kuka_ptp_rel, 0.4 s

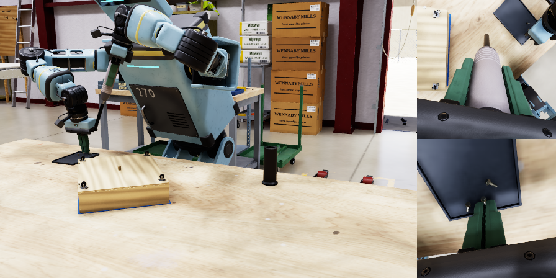R joints 124 38 -117 129 87 -72 -105, 331 -161 781, -17 -4 -98, 24 -97 0, 2. L joints 128 33 -67 129 100 -90 57, 372 56 1050, 18 -30 -94, -68 -73 11, 33. Torso joints 365. Base. Camera 1254 1145 1168, -77 -60 -22, -61 79 -1

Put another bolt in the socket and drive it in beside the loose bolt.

R: PTP_REL {A1 -0.24, A2 -0.05, A3 -0.10, A4 -0.18, A5 -0.26, A6 0.11, A7 -0.04}
R: GRIP(0.0)
L: GRIP(0.6)
